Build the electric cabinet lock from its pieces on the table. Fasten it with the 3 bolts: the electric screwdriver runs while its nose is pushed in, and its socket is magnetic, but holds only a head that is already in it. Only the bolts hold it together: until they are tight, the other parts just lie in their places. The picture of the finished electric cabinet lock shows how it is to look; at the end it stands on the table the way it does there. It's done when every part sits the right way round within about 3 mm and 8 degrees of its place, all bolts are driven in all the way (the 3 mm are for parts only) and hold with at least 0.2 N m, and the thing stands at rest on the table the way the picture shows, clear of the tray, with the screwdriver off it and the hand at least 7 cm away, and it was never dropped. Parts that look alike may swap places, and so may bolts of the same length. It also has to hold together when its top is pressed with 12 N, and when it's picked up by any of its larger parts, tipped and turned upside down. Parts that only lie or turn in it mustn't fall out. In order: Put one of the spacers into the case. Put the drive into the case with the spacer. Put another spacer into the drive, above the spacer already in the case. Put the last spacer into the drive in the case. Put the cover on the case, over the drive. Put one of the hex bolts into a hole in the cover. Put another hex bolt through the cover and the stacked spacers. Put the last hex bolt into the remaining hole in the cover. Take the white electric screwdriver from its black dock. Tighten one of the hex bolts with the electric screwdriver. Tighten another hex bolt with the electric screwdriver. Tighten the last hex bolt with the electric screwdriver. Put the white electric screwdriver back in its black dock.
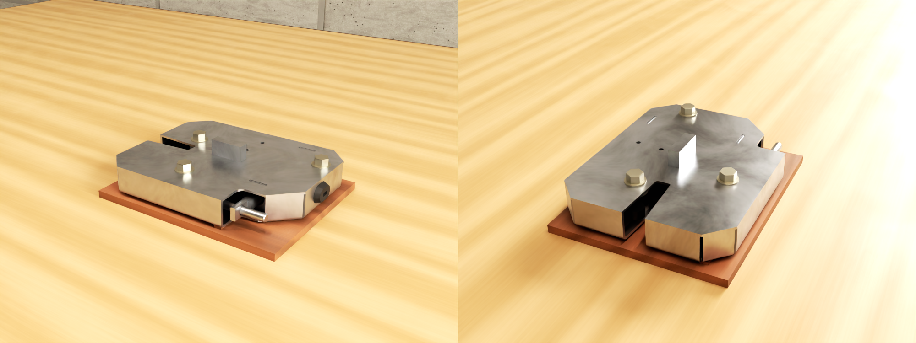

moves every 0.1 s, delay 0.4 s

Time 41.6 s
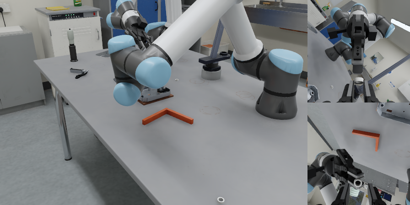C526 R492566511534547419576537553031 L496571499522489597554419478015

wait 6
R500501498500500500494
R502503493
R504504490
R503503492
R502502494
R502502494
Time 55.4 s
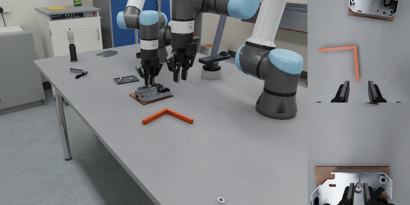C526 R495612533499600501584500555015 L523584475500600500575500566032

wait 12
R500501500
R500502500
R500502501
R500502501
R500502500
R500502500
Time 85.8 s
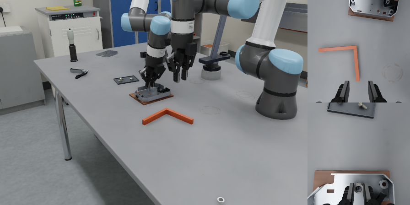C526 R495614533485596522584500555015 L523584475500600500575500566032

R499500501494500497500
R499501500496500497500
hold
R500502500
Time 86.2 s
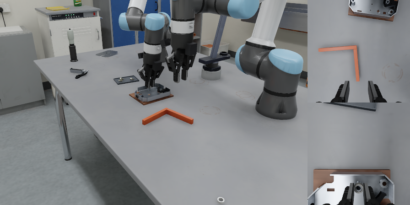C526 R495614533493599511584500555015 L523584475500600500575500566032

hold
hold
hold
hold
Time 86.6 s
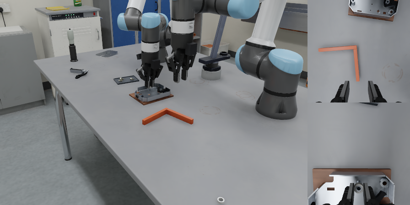C526 R495614533497600505584500555015 L523584475500600500575500566032

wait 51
R500501500
R500503500
R499505500
R499506500
R499505500
R499505500
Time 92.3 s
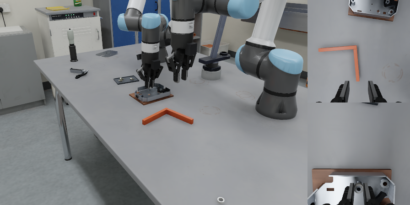C526 R495615533497600505584500555015 L523584475500600500575500566032

R499504500
hold
R500500500
hold
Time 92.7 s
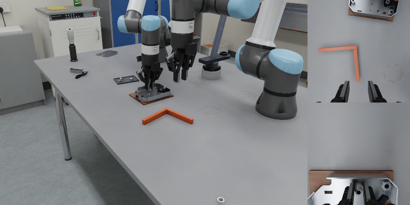C526 R495617533497600505583500555015 L523584475500600500575500566032

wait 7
R499500500500500500514
R499500500500500500508
hold
hold
hold
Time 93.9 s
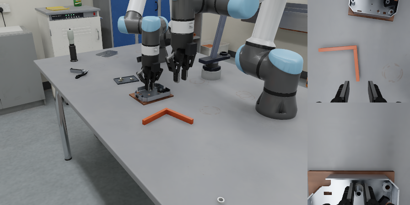C526 R495617533497600505584500555015 L523584475500600500575500566032

hold
hold
hold
hold
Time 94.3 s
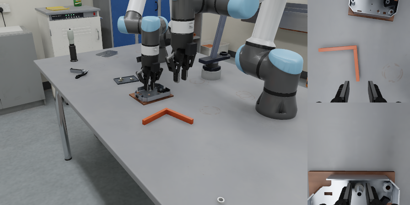C526 R495617533497600505584500555023 L523584475500600500575500566032

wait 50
R501494500
R501484500
R498473502
R493465505500499500500
R484470512500497499505
R472483519500495499500
R464493524500493499500
R461498526500493499500
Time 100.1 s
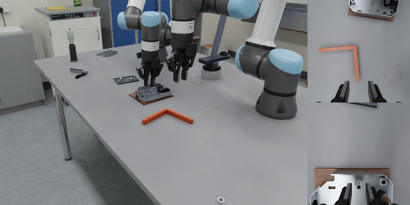C526 R495611534496600505583500555023 L523584475500600500575500566032

R460498526500493500500
R461498526501493500500
R461498526501493500503
R461498526500492500500
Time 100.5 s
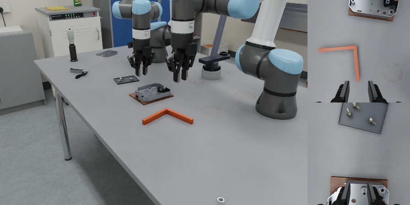C526 R484602541498600504579500561028 L523584475500600500575500566032

R461498526500492501500
R462498525501493501500
R461498526501493500504
R461499527500493500500
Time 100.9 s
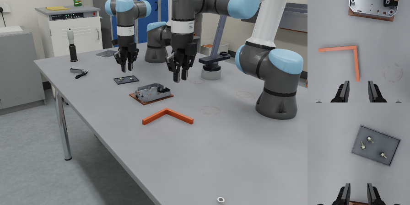C526 R467601553499600503572499569032 L523584475500600500575500566032

R461500528500493500500
R461499526500493500500
R461499525500493500503
R459499525501493500500
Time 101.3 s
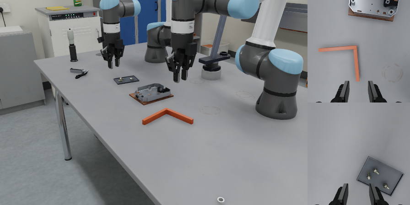C526 R450600565499600503564499577035 L523584475500600500575500566032

R460499525501493501500
R463499524500492501500
R463500525500492500504
R462500525500493500500
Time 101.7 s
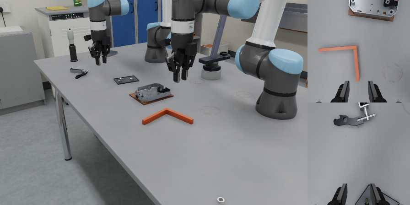C526 R433600577499600502555499584038 L523584475500600500575500566032

R462499525500493500500
R463498524500493500500
R466498522500494500503
R472499519500495501500
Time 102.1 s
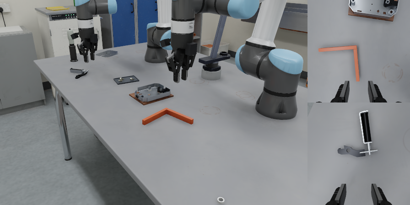C526 R415599588499600501544499590042 L523584475500600500575500566032

R479499515501496501500
R487500510
R493500505500499500500
R497499502
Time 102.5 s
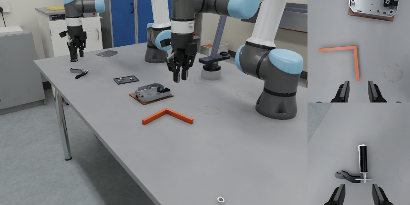C526 R399599599500600501535499594045 L523584475500600500575500566032

hold
R500500500
hold
hold
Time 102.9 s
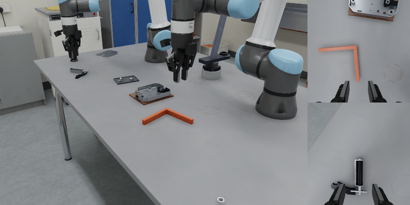C526 R393598603500600501531499595045 L523584475500600500575500566032

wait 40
R502504499501500500503
R505511498503500499503
R509519497504500499492
R512525496505500499500
R512526497505500499489
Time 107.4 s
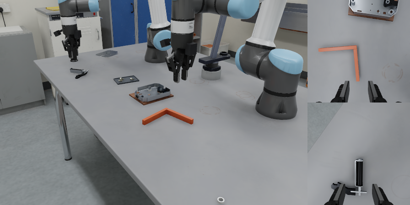C526 R393598604500600501531499595045 L523584475500600500575500566032

R507522497504500499500
R504517498
R502517499
R501514500
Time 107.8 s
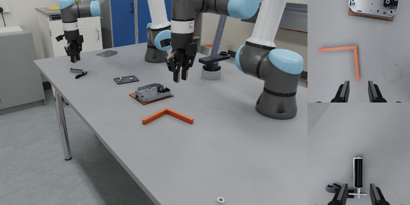C526 R396606602502600507531493595038 L523584475500600500575500566032

R501510500
R500506500
R500506500
R500504500
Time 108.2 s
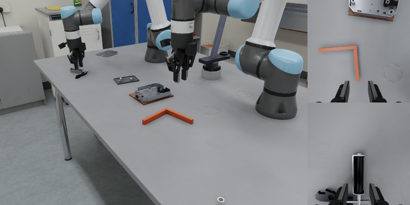C526 R398615602502599510531489595036 L523584475500600500575500566032

hold
R500500500
R500500500500500500473
hold
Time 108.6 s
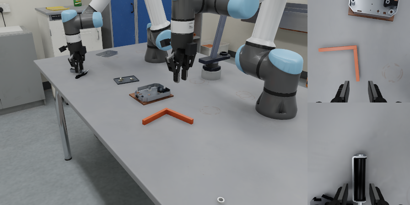C526 R399618602503599510531490595036 L523584475500600500575500566032

hold
hold
hold
hold
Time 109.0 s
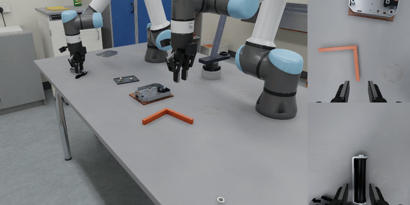C526 R399619602503599510531490595025 L523584475500600500575500566032

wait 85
R500499500
R500490500
R501477500
R504465497500497500500
R508459493500493499500
R514467486500488499500
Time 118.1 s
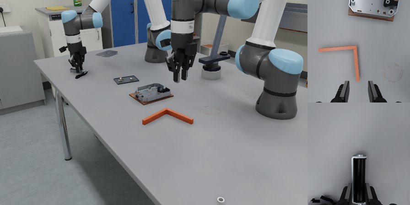C526 R399618602503599510531489595020 L523584475500600500575500566032

R520479481499484498500
R523490478499482498500
R524496478498482498500
R524499478498482498500
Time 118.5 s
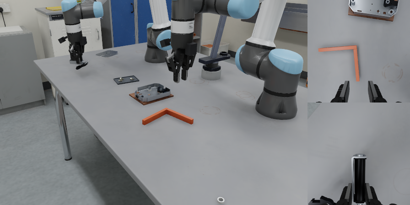C526 R401604600502599510524490597020 L523584475500600500575500566032

R524499478498482499500
R523500479499482499500
R524501480499481499500
R524500479498481499500
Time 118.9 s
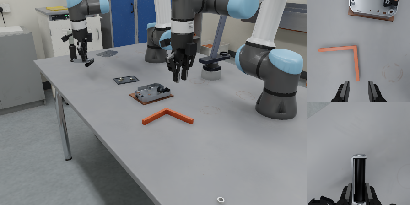C526 R411600590502600509496491600020 L523584475500600500575500566032

R523498479498482499500
R523498479499482498500
R524499478499482498500
R524500478498482499500
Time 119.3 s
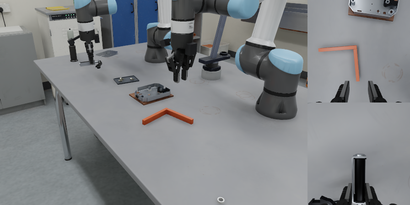C526 R422600581501600508468493594020 L523584475500600500575500566032

R523500479498482499500
R523499479498482499500
R524498479499482499500
R523498479499482499500
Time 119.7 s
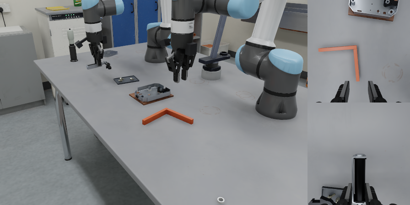C526 R432600571501600507443495582020 L523584475500600500575500566032

R522499479498482499500
R523499479498482499500
R523499479499482500500
R522499479499482500500
